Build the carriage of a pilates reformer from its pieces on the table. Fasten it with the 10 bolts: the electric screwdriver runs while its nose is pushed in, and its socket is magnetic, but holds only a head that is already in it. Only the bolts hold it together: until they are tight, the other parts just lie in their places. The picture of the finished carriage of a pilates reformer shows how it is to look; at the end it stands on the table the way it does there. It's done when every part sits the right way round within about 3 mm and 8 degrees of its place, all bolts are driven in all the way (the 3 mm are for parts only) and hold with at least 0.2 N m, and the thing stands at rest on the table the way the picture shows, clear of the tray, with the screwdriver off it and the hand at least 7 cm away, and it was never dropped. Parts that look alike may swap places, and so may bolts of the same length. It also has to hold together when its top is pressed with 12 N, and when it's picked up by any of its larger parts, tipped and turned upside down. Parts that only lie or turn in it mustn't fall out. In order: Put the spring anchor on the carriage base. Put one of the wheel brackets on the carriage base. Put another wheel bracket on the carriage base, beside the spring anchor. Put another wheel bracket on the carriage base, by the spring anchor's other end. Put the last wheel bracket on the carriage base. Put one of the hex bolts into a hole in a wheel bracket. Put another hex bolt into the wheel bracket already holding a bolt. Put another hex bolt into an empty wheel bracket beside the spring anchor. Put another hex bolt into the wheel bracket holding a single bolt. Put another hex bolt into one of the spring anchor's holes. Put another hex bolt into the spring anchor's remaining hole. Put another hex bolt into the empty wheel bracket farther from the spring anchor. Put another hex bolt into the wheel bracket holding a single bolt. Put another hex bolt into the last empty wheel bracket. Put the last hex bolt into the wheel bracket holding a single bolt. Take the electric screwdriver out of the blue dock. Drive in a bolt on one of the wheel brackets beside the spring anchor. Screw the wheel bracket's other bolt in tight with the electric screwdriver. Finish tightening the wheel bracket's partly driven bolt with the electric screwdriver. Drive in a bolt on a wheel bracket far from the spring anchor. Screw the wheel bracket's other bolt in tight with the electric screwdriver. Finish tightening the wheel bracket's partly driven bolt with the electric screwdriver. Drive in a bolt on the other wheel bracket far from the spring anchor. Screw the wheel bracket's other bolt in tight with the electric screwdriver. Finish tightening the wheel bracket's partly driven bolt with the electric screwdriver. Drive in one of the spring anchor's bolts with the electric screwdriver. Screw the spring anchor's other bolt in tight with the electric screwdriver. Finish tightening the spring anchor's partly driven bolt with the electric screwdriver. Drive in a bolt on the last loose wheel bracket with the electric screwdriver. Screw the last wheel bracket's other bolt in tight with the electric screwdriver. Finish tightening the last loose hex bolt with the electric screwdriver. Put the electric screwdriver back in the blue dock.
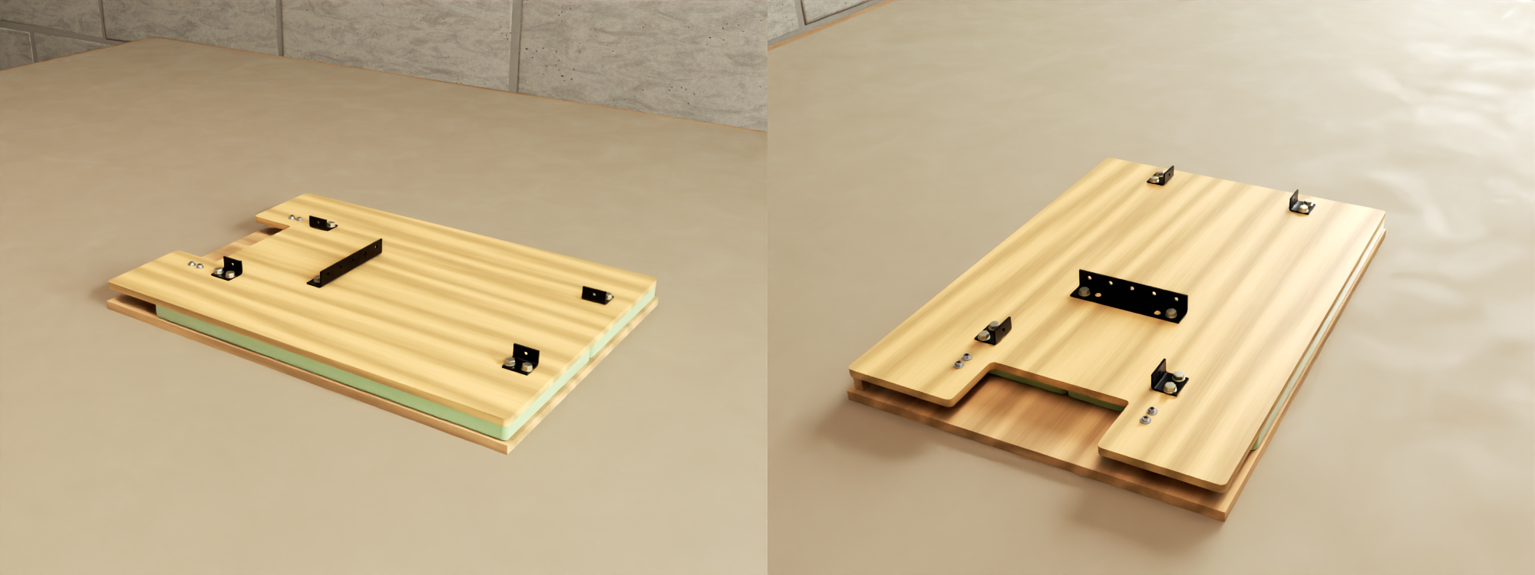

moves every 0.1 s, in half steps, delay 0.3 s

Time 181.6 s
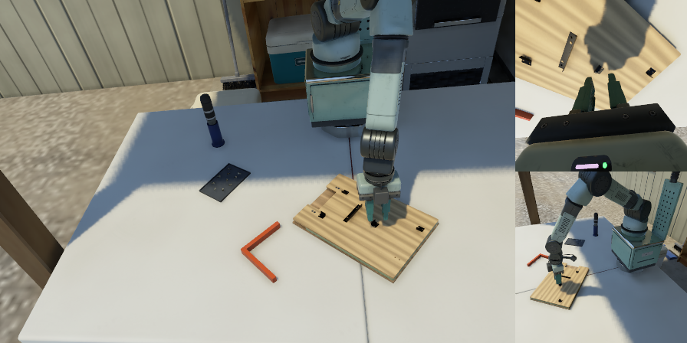C542 R544708425500600495600500504027e555582472

R499500504504462501500
R500502502502482500500
hold
R500500500
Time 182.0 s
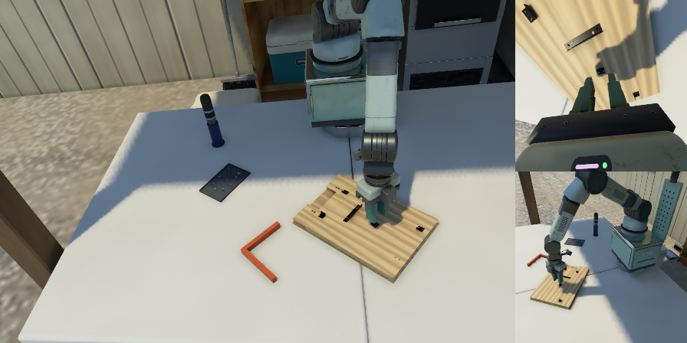C542 R544707425500600500582500557027e550582471

hold
hold
hold
hold
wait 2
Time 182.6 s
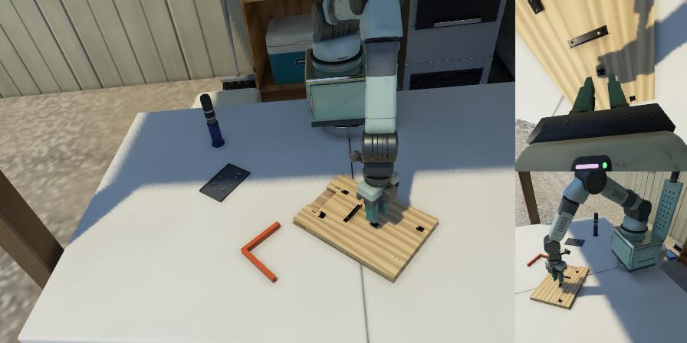C542 R544708426500600500579500561027e550582471

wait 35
R500504500
R500512500
R502522500
R502528500
R500528500
R500526502
R500520500
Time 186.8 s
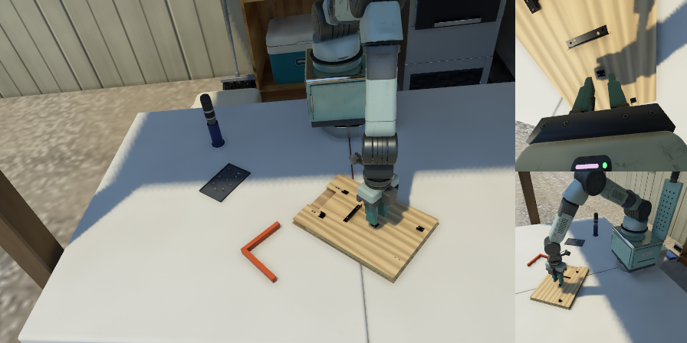C542 R544711426500600501579500561027e550585470

R500512498
R500506500
hold
R500502500
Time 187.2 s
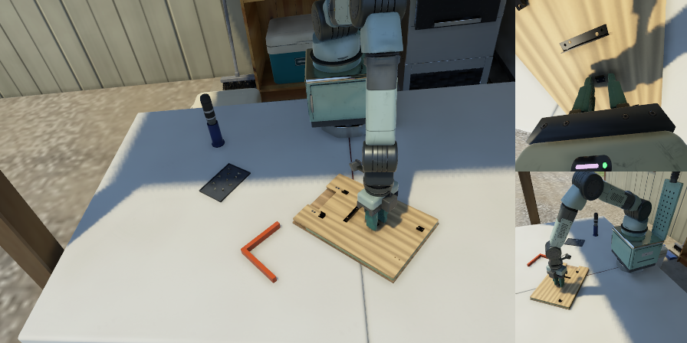C542 R544716426500600500579500561027e550588468

R500500500500500500497
R500500500
hold
hold
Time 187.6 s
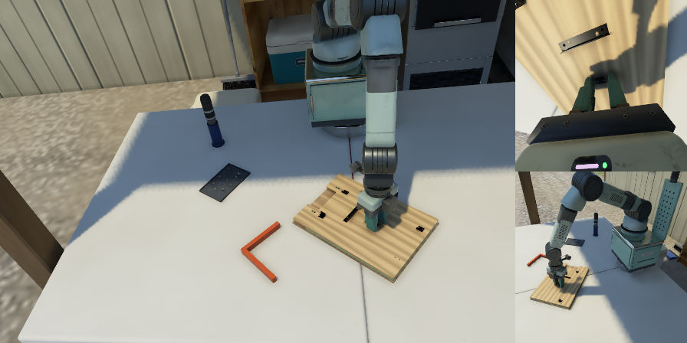C542 R544717426500600500579500561027e550588468

R500500500498500500497
hold
R500500500500500500497
hold
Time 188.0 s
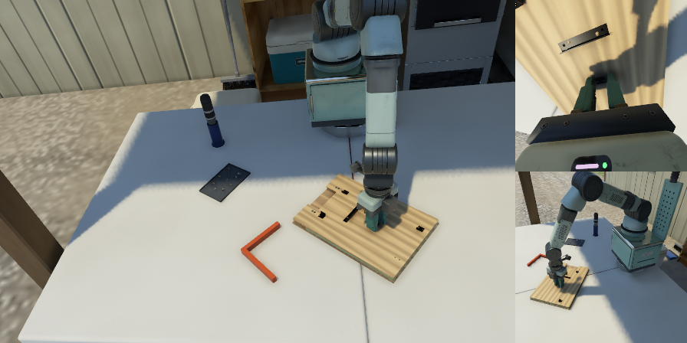C542 R544717426500600500579500561024e550588468

R500500502500500500497
hold
R500500500500500500497
hold
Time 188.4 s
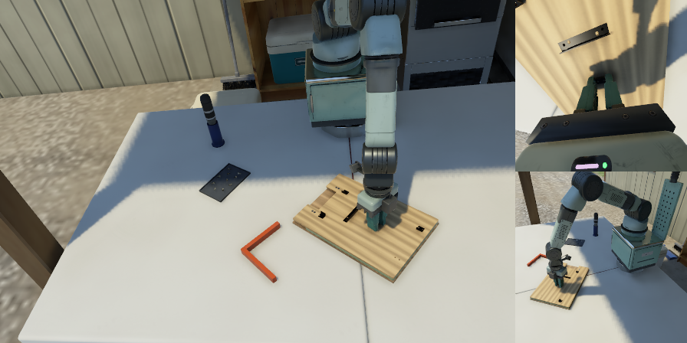C542 R544717426500600500579500561018e550588468

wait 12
R500492500
R500480498
R503474492500508500500
R504472485500520500500
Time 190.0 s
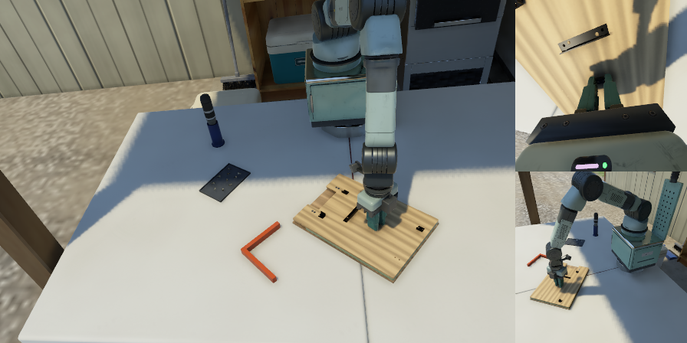C542 R544717426500600500579500561016e549588468

R507478469500542500500
R509488455500566500500
R510496451502578500500
R512498449500582500500
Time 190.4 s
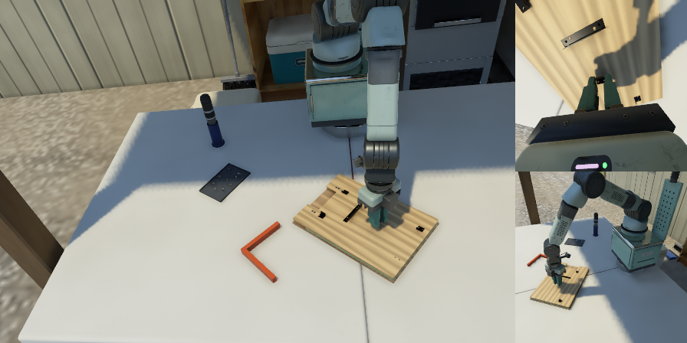C542 R545710422500600500589500546016e552586470

R512500451500580500500e540544492
R512502449500582500500
R512504447498582500500
R512506449498578502500
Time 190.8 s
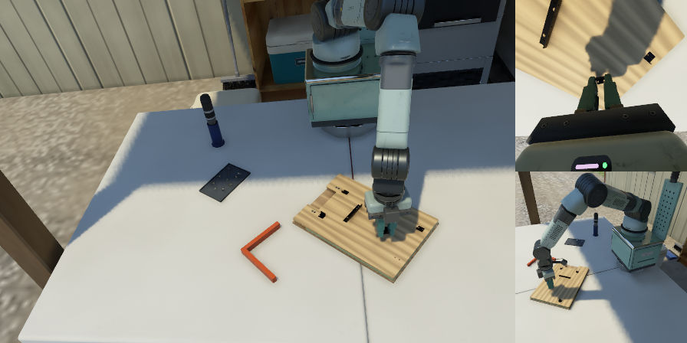C542 R547710412500600500600500495016e558592468

R510512459500560500500
R508516473500536500500
R504512485500516500500
hold
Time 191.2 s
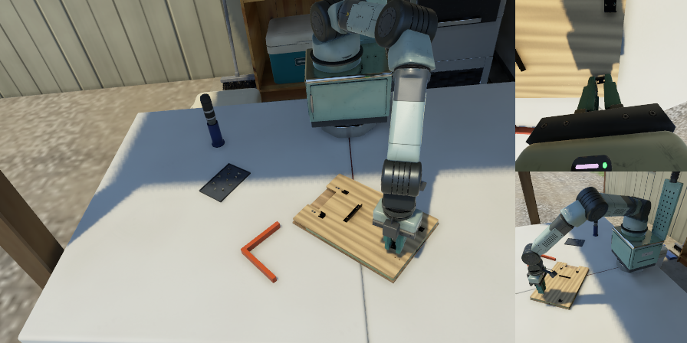C542 R550711401500600500580500439016e565603466

R498502500498500500500
hold
hold
hold
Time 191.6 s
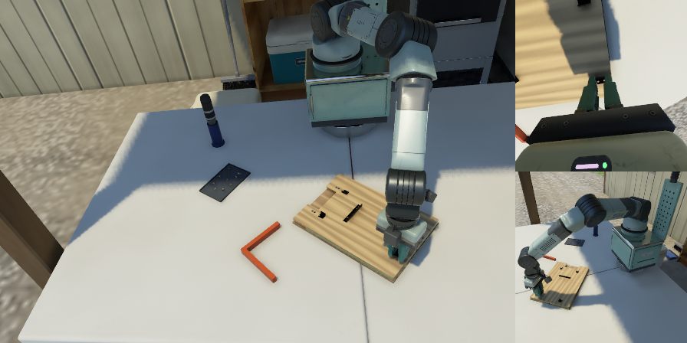C542 R551713398500600501572500431016e565609464

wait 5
R500504500500502500500
R502512500
R502516500500502500500
R500514500
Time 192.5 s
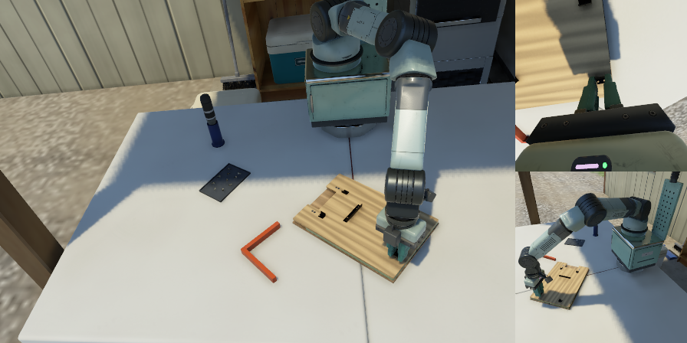C542 R551713398500600500572500431016e565608464

R500510500
R500508500
hold
R500502500
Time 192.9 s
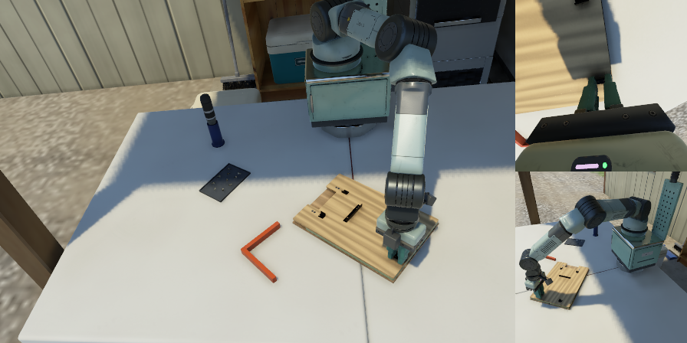C542 R551716399500600500571500430016e565611464

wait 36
R500502500500500500508
hold
hold
hold
hold
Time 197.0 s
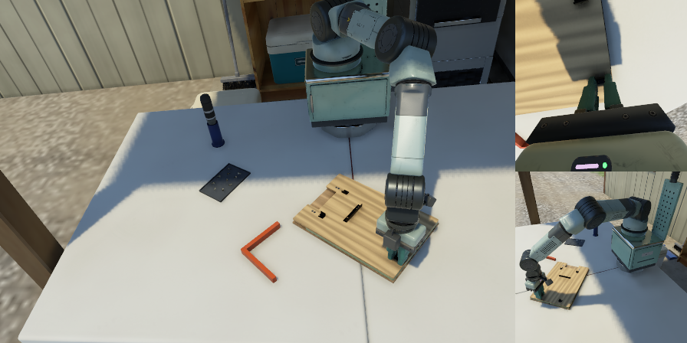C542 R551717398500600500571500430016e565611464

R498492500
R498484500
R498474500
R498464502500500500504
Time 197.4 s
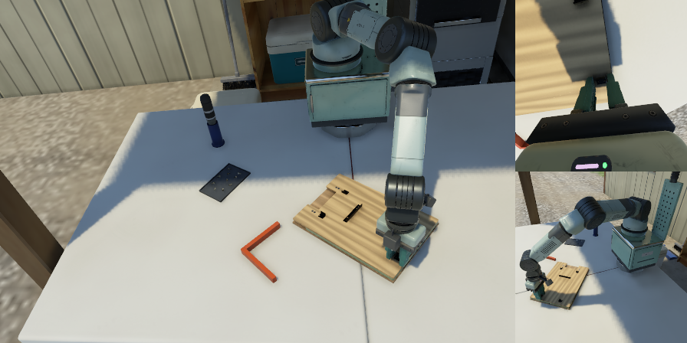C542 R551717399500600500571500430024e565611464

R491460507
R477466515
R453472531500502500500
R428478547
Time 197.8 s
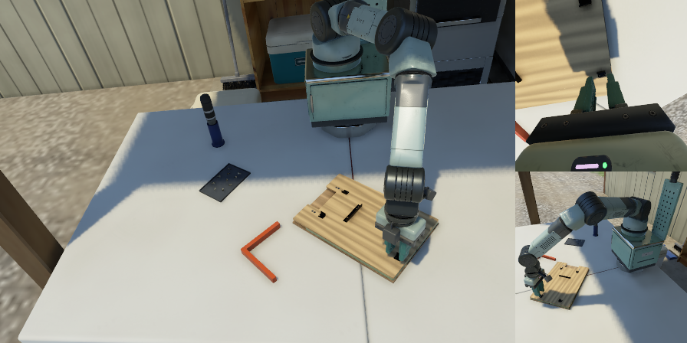C542 R550711399500600500571500430024e565607465

R419486552500504500500e470456508
R417492554502506500500
R416494556502506500500
R418494556500504500500
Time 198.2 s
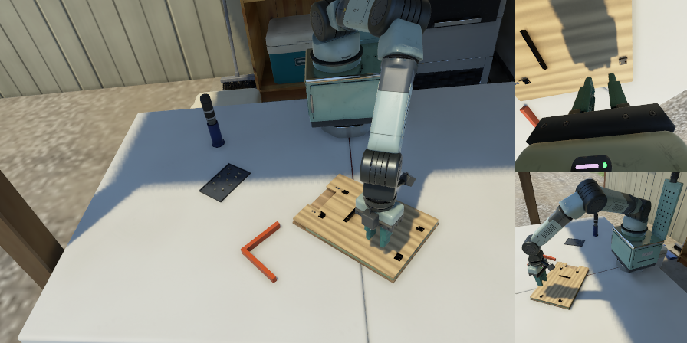C542 R536705408500600499570499428028e559594467

R418496556500504500500
R416496556500506500500
R414498555
R421500554502504500500
